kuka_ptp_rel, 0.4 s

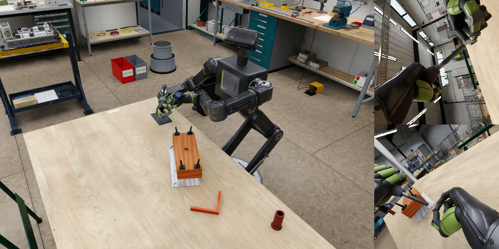R joints 4 44 -9 102 114 -50 10, 432 -166 107, -18 96 -23, 98 18 -1, 0, tips 18 40 106, 20 52 108, 7 45 63, -10 43 56, -22 42 51. L joints 85 3 -106 115 -12 -99 34, 480 -85 226, 92 34 -19, -38 87 -31, 0, tips 16 -45 123, 16 -55 123, 6 -42 80, -10 -38 77, -22 -37 75. Torso joints 350. Base. Camera 1193 1204 1103, -45 -69 -56, -84 54 2

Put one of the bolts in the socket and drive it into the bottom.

R: PTP_REL {A1 0.07, A2 0.05, A3 -0.02, A4 0.16, A5 -0.11, A6 0.06, A7 0.27}
L: PTP_REL {A1 -0.15, A2 -0.15, A3 -0.08, A4 -0.22, A5 -0.11, A6 0.02, A7 0.05}
